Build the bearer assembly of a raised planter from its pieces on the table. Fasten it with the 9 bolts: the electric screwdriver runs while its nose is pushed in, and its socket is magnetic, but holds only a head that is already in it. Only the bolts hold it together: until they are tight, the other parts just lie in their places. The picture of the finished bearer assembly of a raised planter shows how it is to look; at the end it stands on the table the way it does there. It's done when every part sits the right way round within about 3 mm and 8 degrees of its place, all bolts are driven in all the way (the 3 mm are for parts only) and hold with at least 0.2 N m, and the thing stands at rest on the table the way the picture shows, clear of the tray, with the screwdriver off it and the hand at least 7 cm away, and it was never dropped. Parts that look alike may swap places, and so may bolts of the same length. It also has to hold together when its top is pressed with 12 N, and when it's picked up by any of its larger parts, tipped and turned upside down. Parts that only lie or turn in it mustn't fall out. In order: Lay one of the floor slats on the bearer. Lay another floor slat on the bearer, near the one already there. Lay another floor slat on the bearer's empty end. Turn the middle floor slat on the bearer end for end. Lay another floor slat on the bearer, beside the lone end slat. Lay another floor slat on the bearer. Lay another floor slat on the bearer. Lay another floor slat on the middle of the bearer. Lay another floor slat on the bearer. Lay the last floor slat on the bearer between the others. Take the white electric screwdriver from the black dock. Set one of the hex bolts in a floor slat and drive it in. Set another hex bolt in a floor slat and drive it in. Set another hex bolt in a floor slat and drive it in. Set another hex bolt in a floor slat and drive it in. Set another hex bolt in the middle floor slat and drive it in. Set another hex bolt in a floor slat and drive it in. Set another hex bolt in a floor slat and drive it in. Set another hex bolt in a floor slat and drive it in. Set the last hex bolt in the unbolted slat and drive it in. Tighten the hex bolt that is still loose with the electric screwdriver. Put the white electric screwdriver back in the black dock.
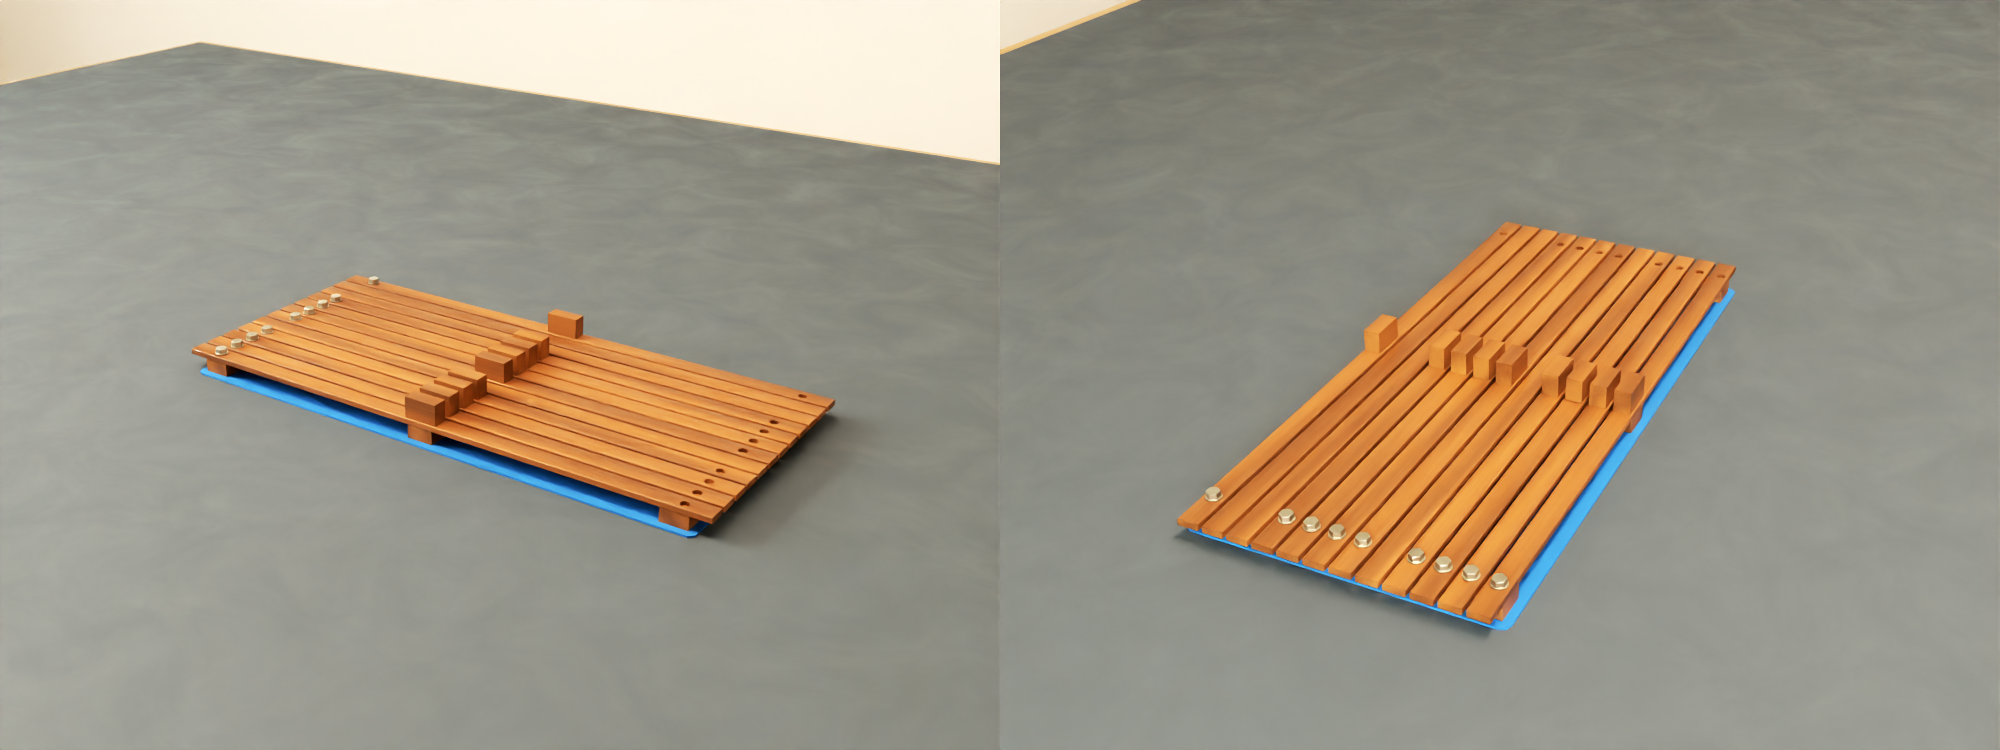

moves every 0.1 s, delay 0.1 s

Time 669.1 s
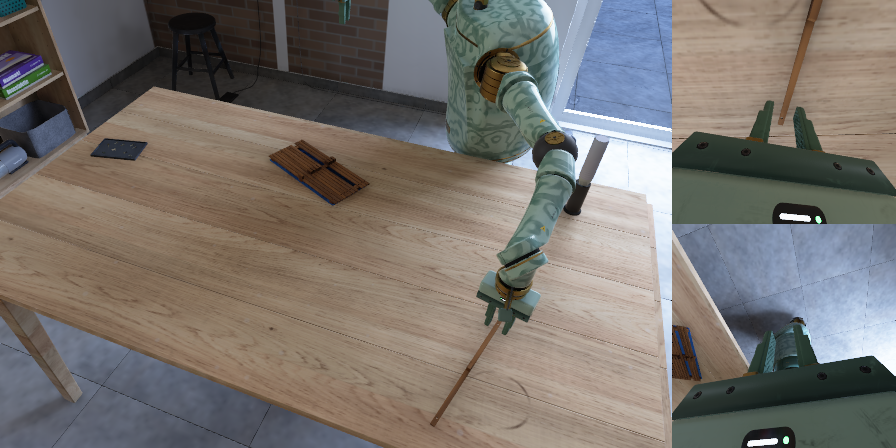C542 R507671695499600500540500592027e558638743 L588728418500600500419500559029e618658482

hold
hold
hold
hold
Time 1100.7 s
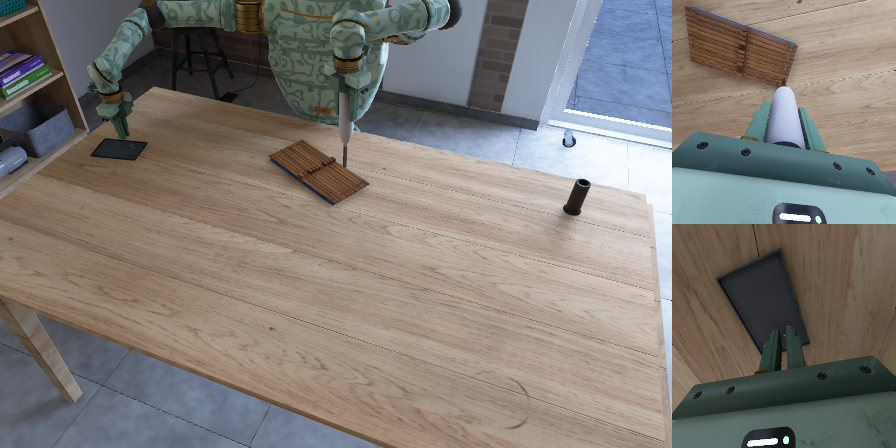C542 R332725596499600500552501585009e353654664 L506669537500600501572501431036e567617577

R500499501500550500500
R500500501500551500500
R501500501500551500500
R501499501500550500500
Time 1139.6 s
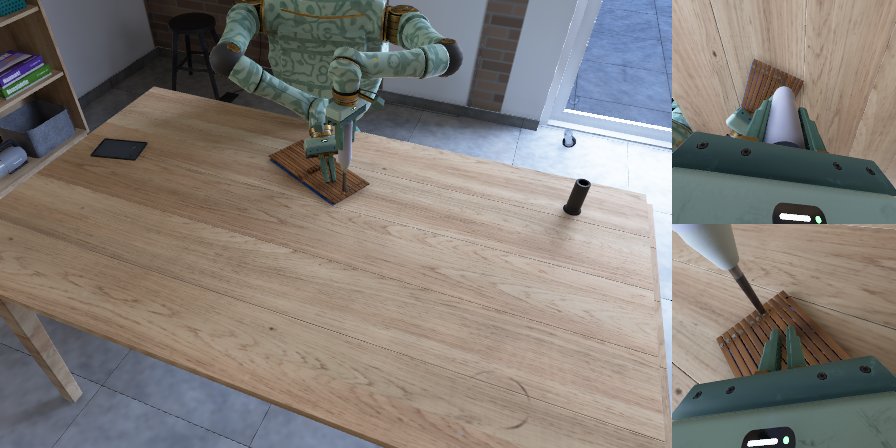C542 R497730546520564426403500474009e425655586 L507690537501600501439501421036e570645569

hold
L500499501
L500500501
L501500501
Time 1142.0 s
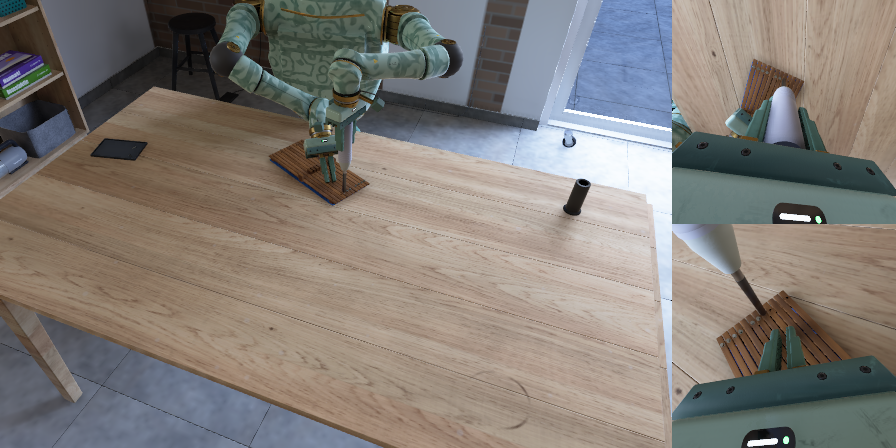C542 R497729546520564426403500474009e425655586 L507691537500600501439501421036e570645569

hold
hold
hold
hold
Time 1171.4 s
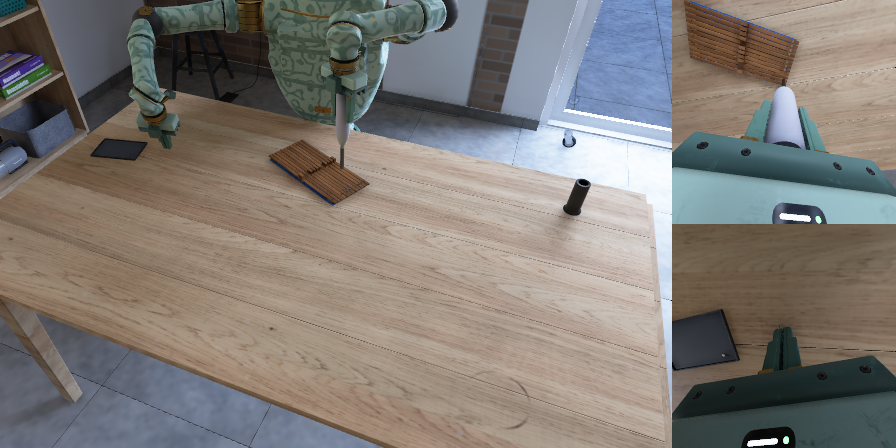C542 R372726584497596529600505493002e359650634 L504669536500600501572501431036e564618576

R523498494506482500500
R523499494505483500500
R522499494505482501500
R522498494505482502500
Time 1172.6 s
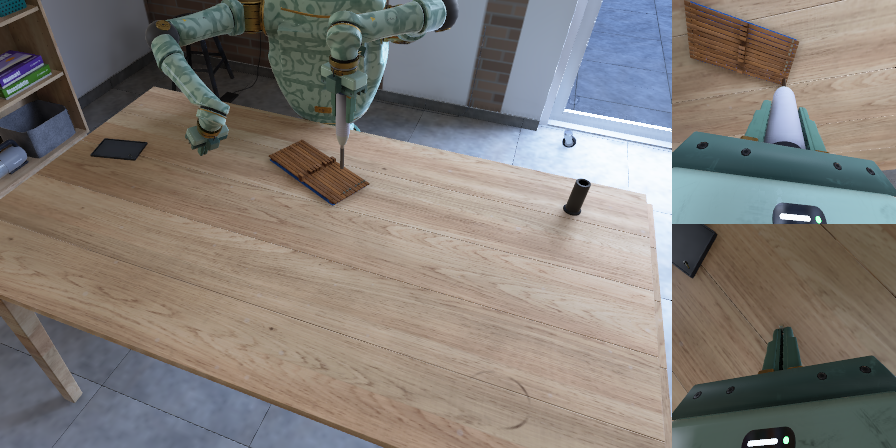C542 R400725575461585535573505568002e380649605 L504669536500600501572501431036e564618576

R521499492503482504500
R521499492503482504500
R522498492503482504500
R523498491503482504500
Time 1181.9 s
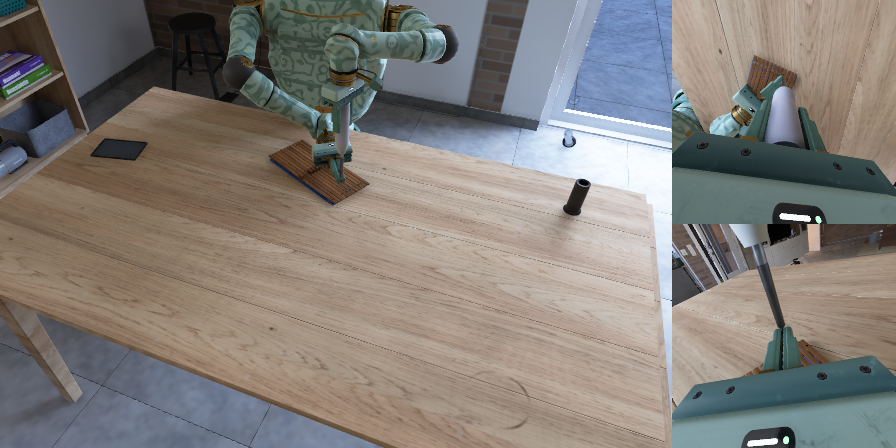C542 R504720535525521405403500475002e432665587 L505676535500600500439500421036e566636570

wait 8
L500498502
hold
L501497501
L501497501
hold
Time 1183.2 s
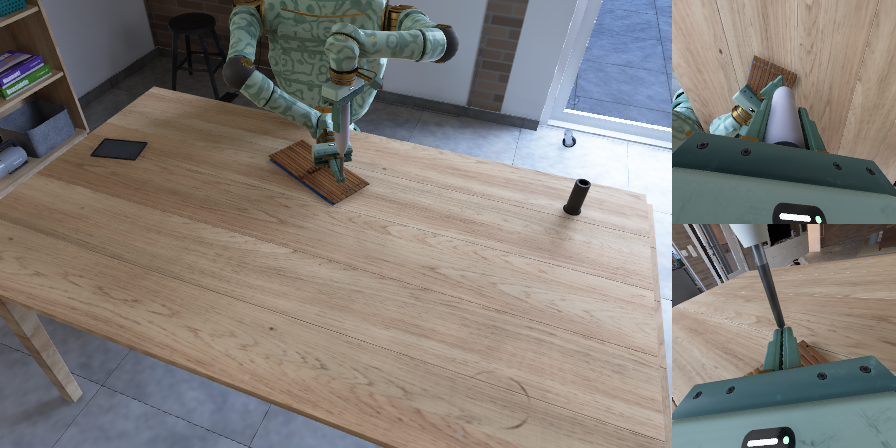C542 R504719535525520405403500474002e432665587 L505676535500600500439500421036e566635570

hold
hold
hold
hold
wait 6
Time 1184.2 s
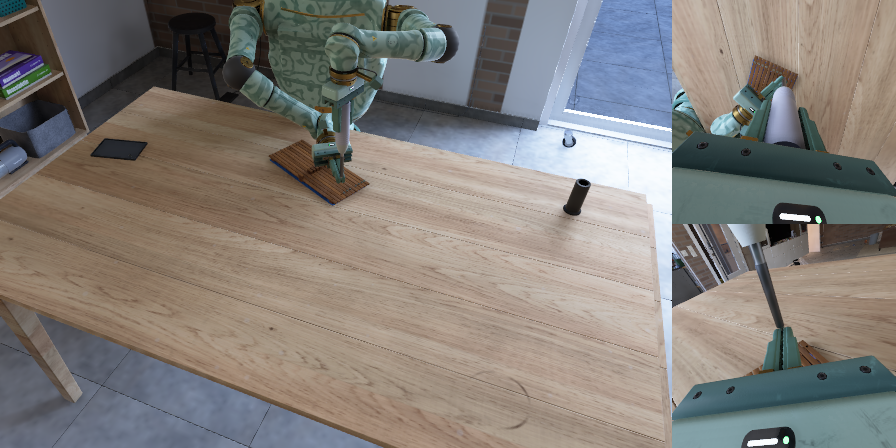C542 R504719535525520405403500475002e432665587 L505676535500600501439501421036e566635570

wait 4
L500498501500497500500
L500499500500490500500
L499500499500484500500
L500500500500481499500
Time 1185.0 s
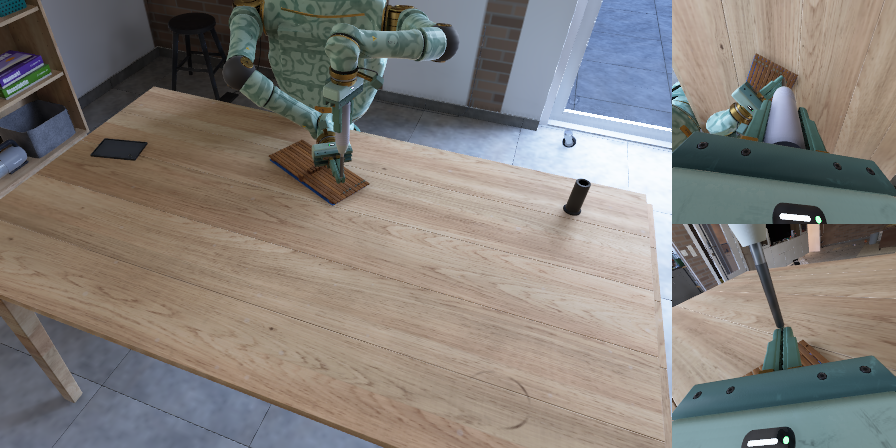C542 R504719535525520405403500475002e432665587 L505676535500600501450501414036e566634570

L501499502500480499500
L501498503500480500500
L500498502500481500500
L499498502500481499500
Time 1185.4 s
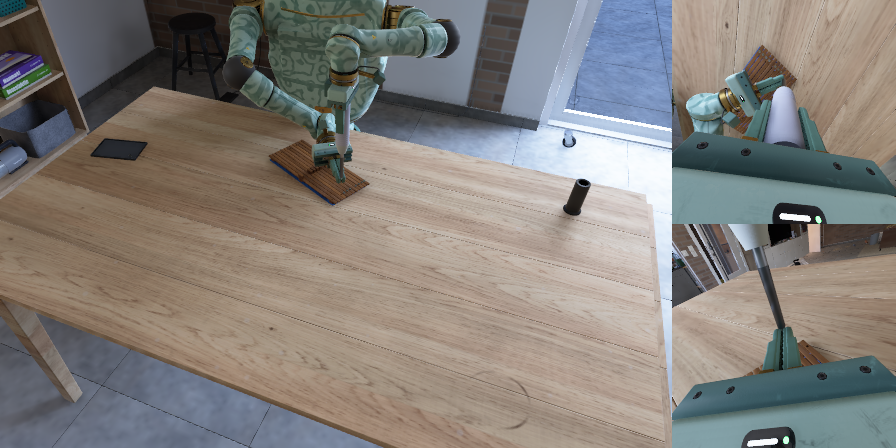C542 R504719535525520405403500474001e432665587 L505676535500600501477501403036e567632571

L498498501500480499500
L499498500500480500500
L500498499501481500500
L501497499500481500500
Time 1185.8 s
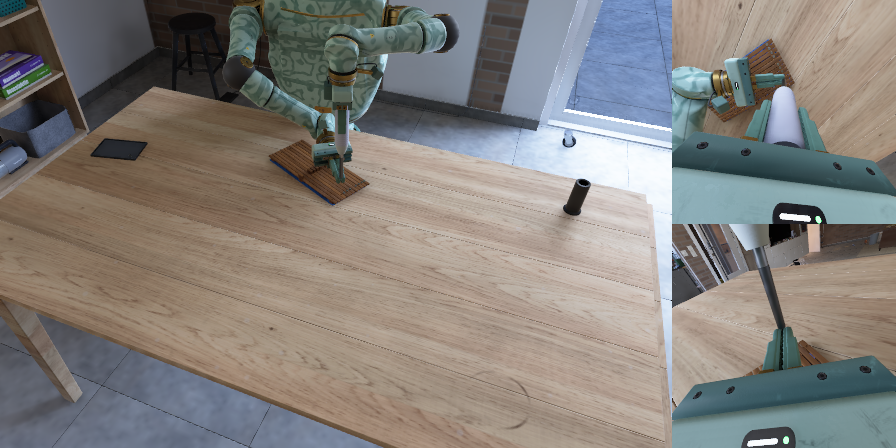C542 R504719535525520405403500475002e432665587 L504676535500600501506501400036e565629572

L502497501499481500500
L503498502499480500500
L502498502499480500500
L500498502500481499500
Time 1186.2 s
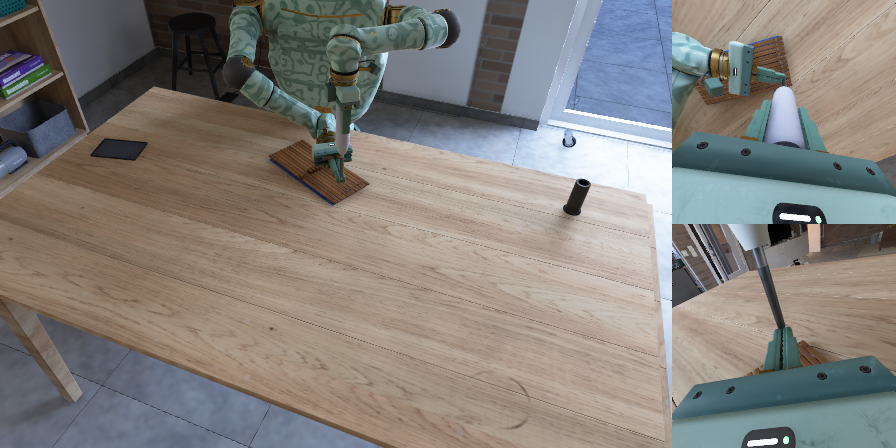C542 R504719535525520405403500474002e432665587 L505676535499600501535501406036e567626573

L499498502500481499500
L499498501500480499500
L500498501500480499500
L500498501500481500500
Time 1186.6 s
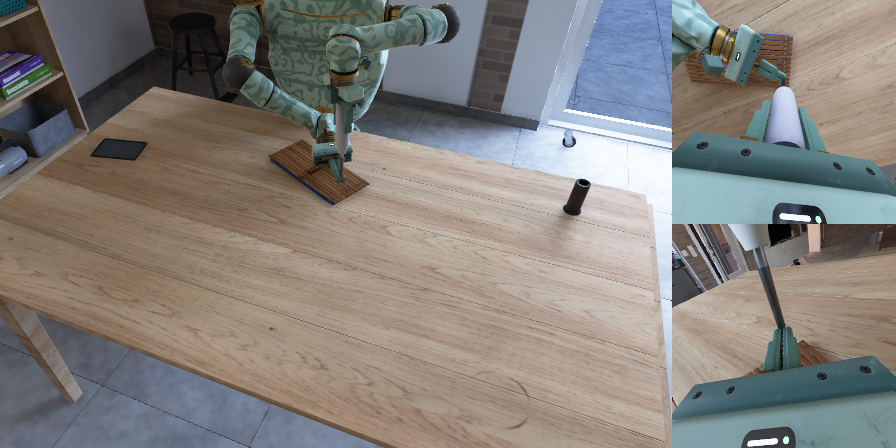C542 R504719535525520405403500474001e432665587 L504676536500600501561501420036e565623574

L501498501500483500500
hold
L500498501500497499500
hold
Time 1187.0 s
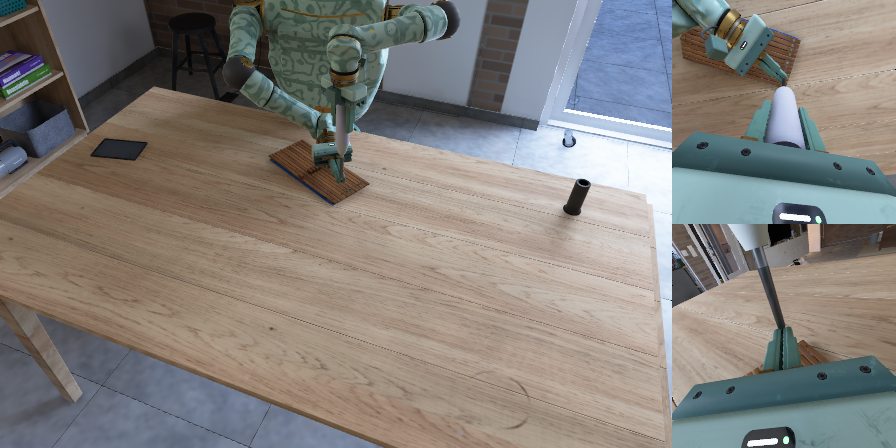C542 R504719535525520405403500474002e432665587 L504676536500600501572501431036e565622574

hold
hold
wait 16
R500500500500500500515
R500500501500500500508
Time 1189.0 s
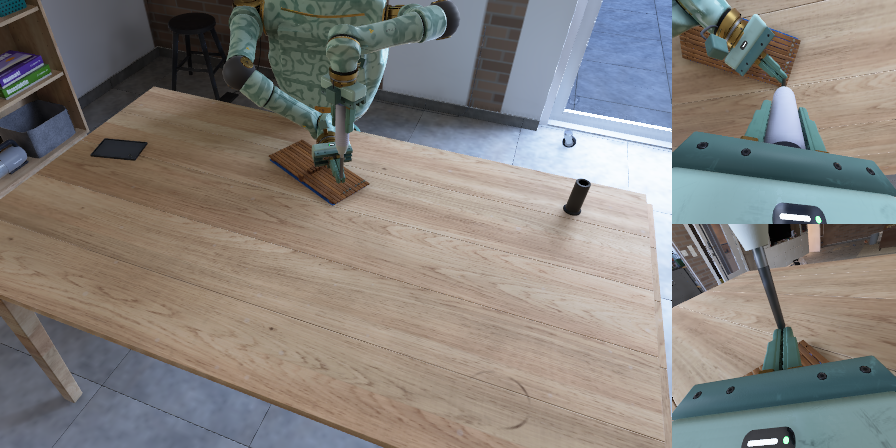C542 R504719535525520405403500474002e432665587 L504676536500600501572501431036e565622574

hold
R500499501 L500497501
R499499502
R498499508
R496500514502500500500
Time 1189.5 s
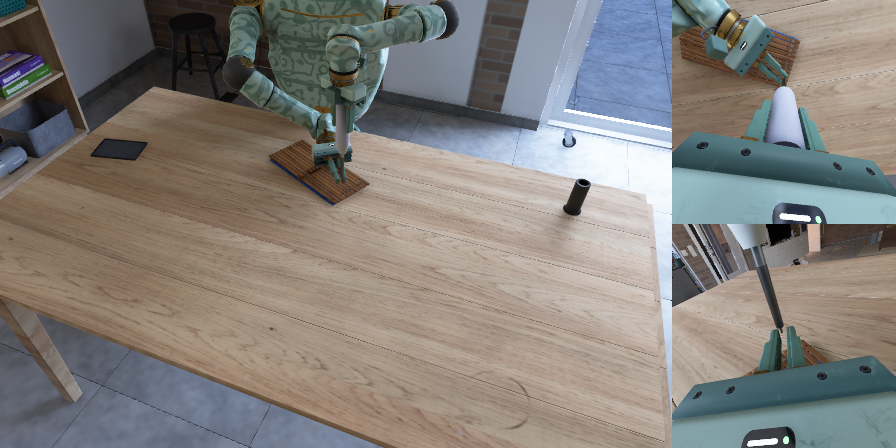C542 R504720536525521405403500474010e431665587 L504676536500600501572501431036e565622574

R493503515507500502500
R491506513512500503500
R490508509515500504500
R489508506516501504500 L500500501
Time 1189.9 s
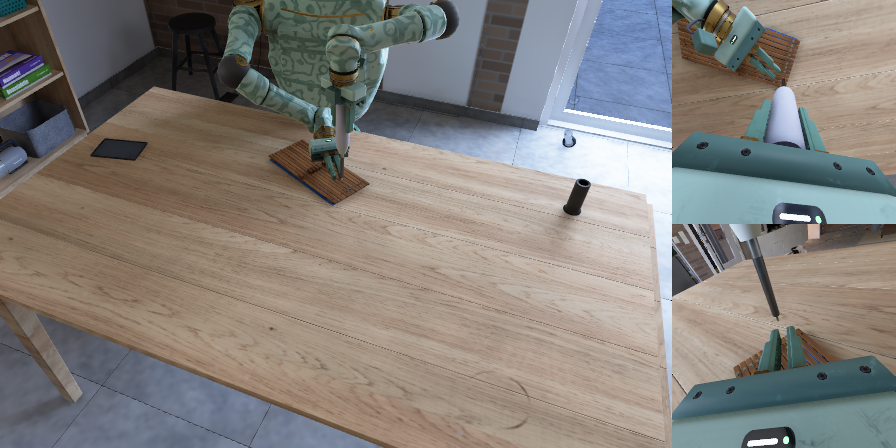C542 R501722541524533409403500474010e427661586 L504676536500600501572501431036e565622574

R490508505517500504500 L500504501
R490509505517500504500 L500508501
R491509505516500504500 L500512501
R493509505514500504500 L501514501
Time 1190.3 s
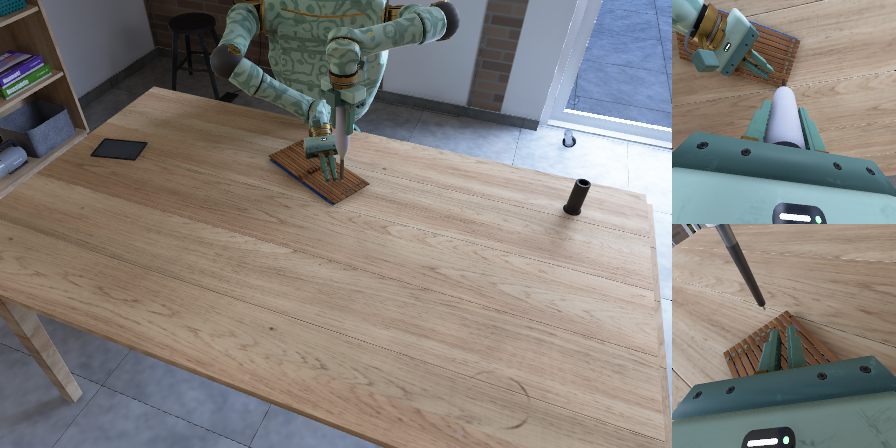C542 R496726543521555419403500475010e424654586 L504679536500600501572500431036e565624573

R495508503508500502500 L501514501
R498507502503500501500 L501513502
L500511502
L500507501
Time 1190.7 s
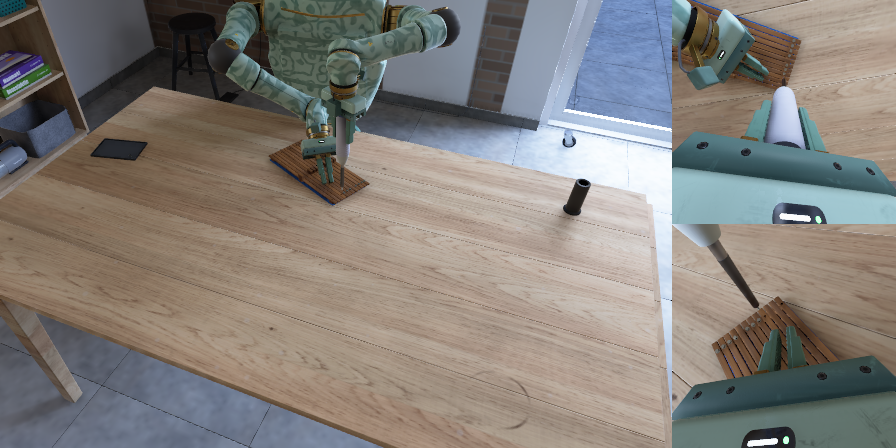C542 R495729544519564426403500475010e424653586 L505686536500600501572500431036e566627572

L500503501
hold
L500498501500500501500
hold
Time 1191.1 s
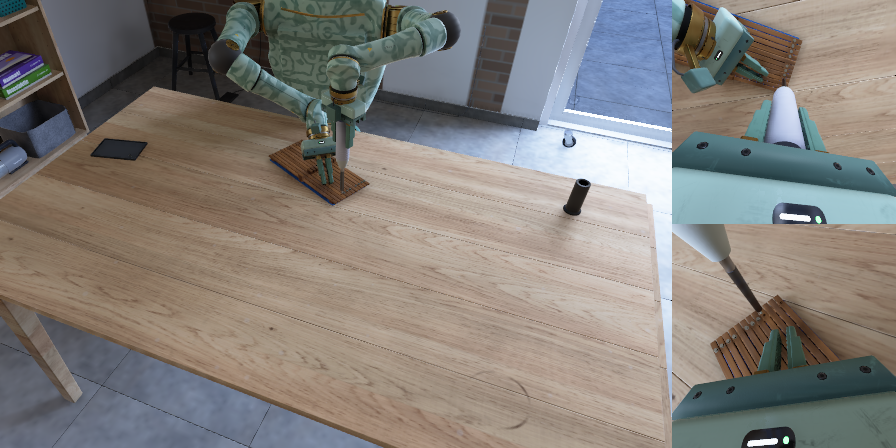C542 R495729544519564426403500475010e424653586 L505688536500600501572501431036e567628572

hold
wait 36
L500499501
L499501501
L499502501
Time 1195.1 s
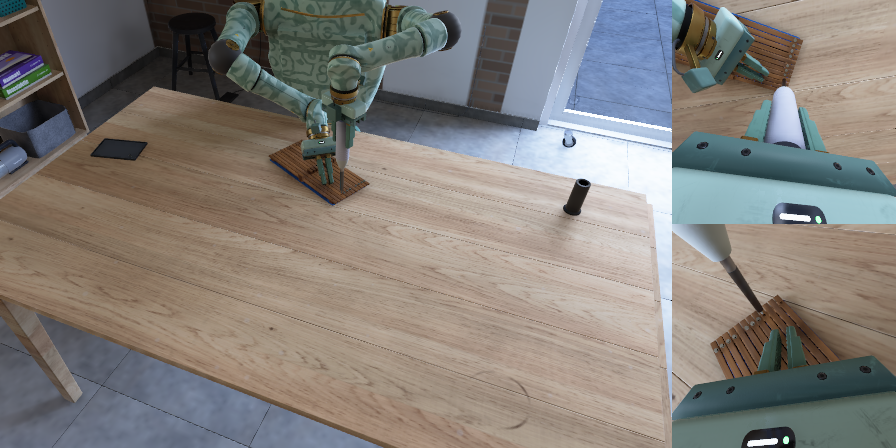C542 R495729544519564426403500475010e424653586 L505688536499600501572501431036e567628572

L500501501
L500500501
L500500501
L500500501
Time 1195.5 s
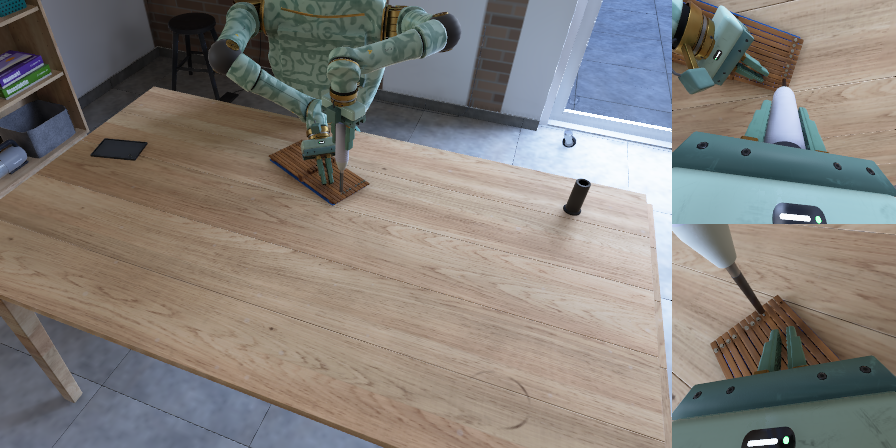C542 R495729544519564426403500475010e424653586 L504690536499600501572501431036e567629572

hold
L500499501
L500500501
L500500501
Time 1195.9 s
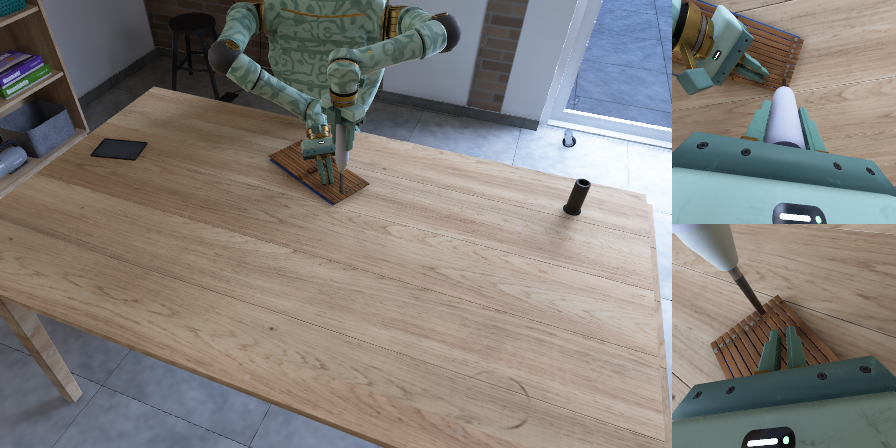C542 R495729544519564426403500475010e424653586 L504690536499600501572501431036e567629572

L500500501
L500500501
L500500501
L500500501
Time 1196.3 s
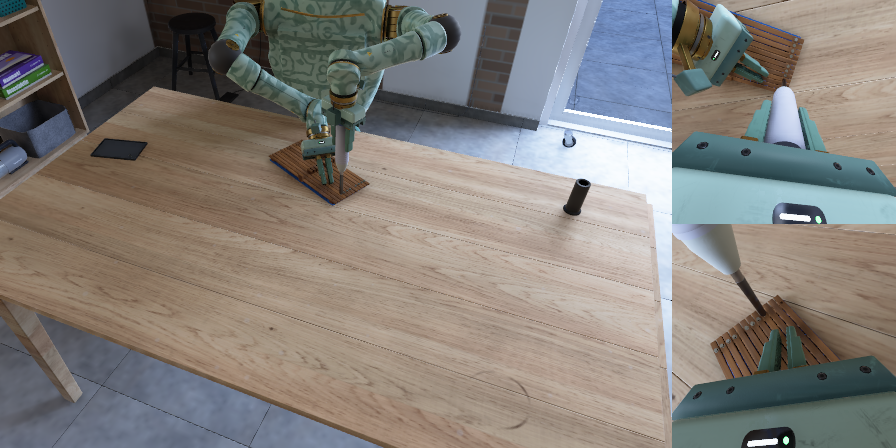C542 R495729544519564426403500475010e424653586 L504691536499600501572501431036e567630572

L500498501
hold
hold
hold
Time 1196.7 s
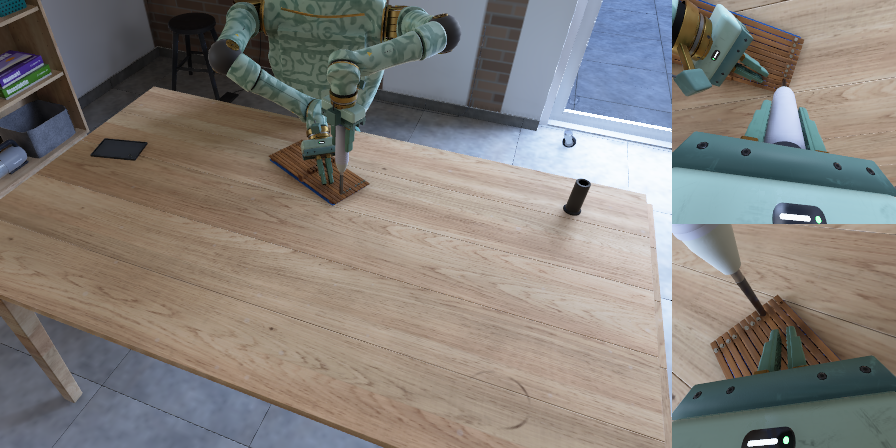C542 R495729544519564426403500475010e424653586 L504691536499600501572501431036e567630572

hold
hold
hold
hold
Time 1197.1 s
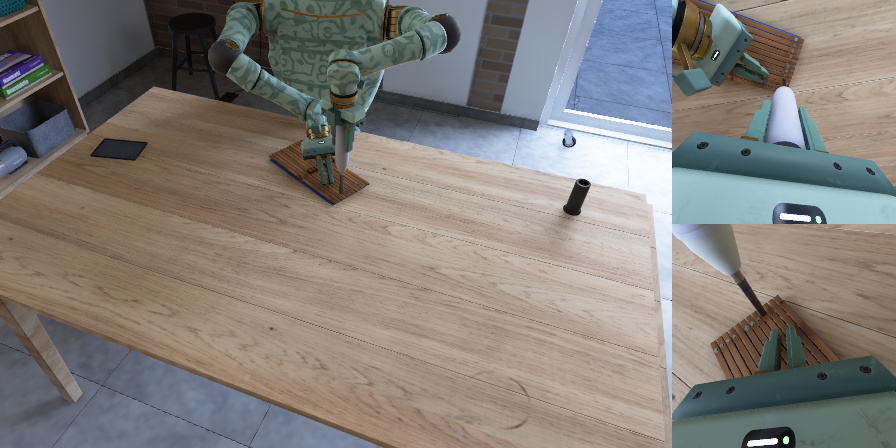C542 R495729544519564426403500475010e424653586 L504691536499600501572501431036e567630572

hold
hold
L500499501
hold
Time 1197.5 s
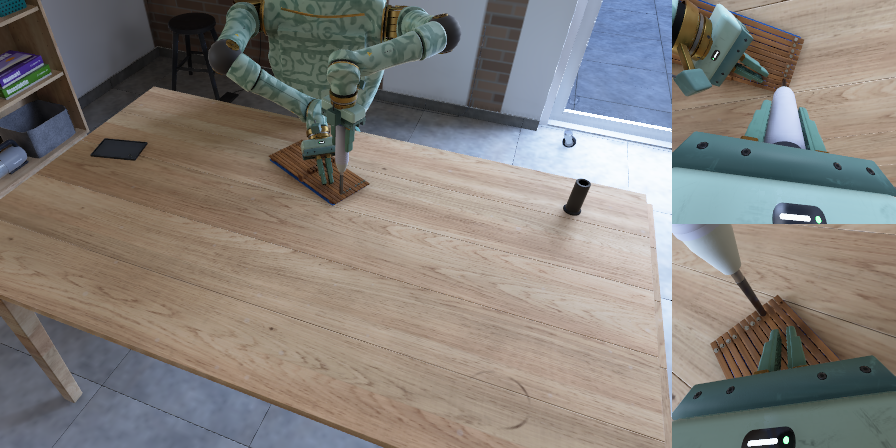C542 R495729544519564426403500475010e424653586 L504691536499600501572501431036e567630572

L500500501
hold
L500501501
hold
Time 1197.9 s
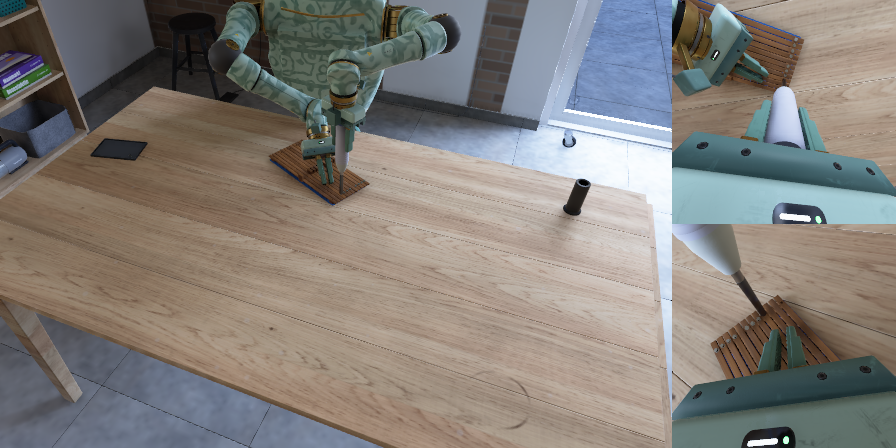C542 R495729544519564426403500475010e424653586 L504691536499600501572501431036e567630572

hold
hold
L500501501
hold
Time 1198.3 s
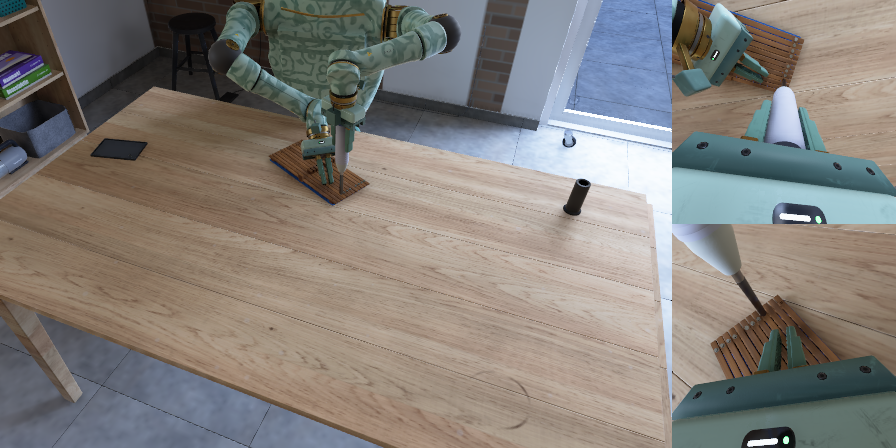C542 R495729544519564426403500475010e424653586 L504691536499600501572501431036e567630572

hold
hold
L500502501
hold
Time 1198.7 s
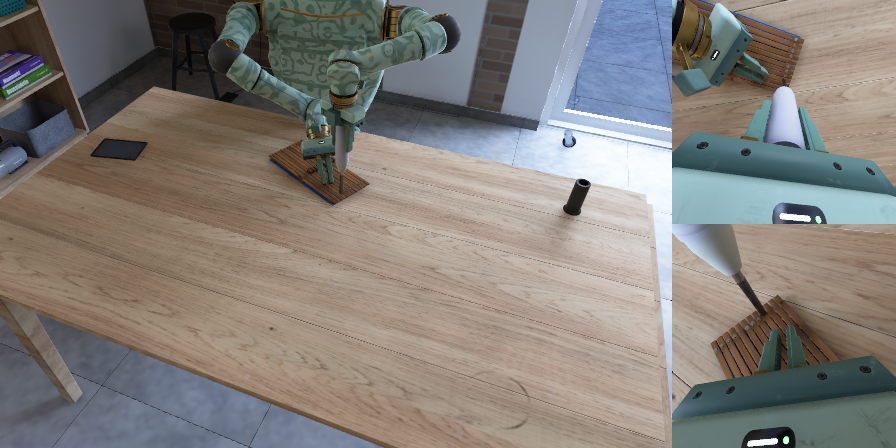C542 R495729544519564426403500475010e424653586 L504691536499600500572501431036e567630572

hold
hold
hold
hold
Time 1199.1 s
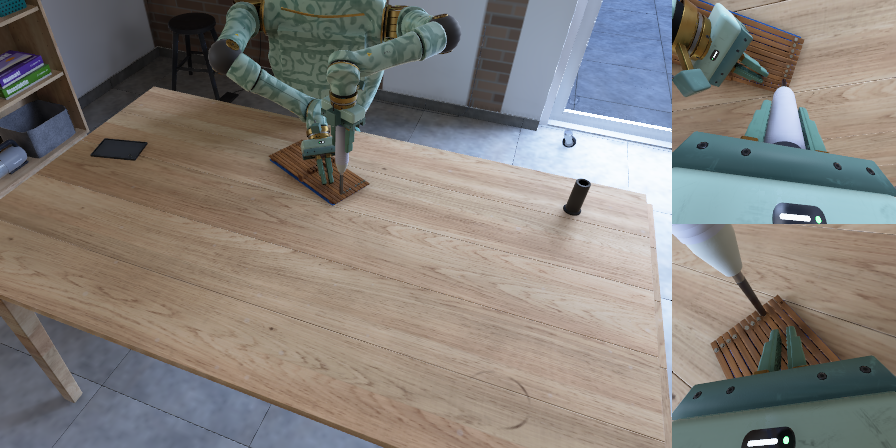C542 R495729544519564426403500475010e424653586 L504691536499600500572501431036e567630572

L500502501
hold
hold
hold
